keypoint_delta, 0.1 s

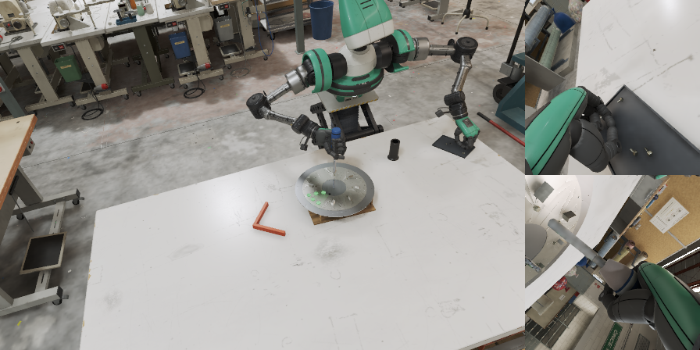R 183 865 1054, 17 7 -98, 97 17 18, 0, tips 35 64 103, 20 37 69, 5 36 69, -9 32 65, -21 30 62. L 750 1065 1275, 0 100 0, -46 0 89, 0, tips 18 -39 106, 19 -52 108, 6 -43 70, -10 -40 62, -21 -40 56. Base. Camera 1064, -8 66 75, 99 13 0

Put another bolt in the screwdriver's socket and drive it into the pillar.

R500499500500501500500501500t499502499i500507489m500508489r499509488l500509486 L500501500t501495497i501505497m500500497r500500498l500500498 B500500500
